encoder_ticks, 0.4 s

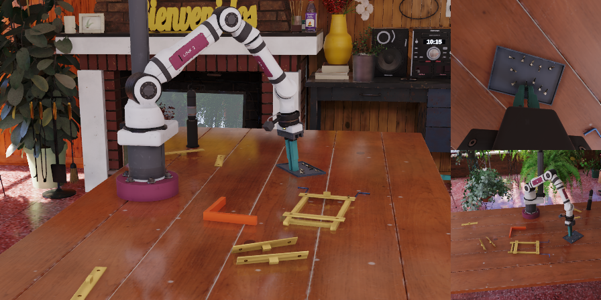R joints -37 49 95 -7 33 -16, 374 284 16, 10 10 -99, 68 -73 0, 6. Camera 556 -1611 514, -20 95 -23, 98 20 -1
1629,2605,3125,1973,2421,1862,6

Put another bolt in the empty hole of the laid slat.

1635,2586,3117,1951,2468,1843,4
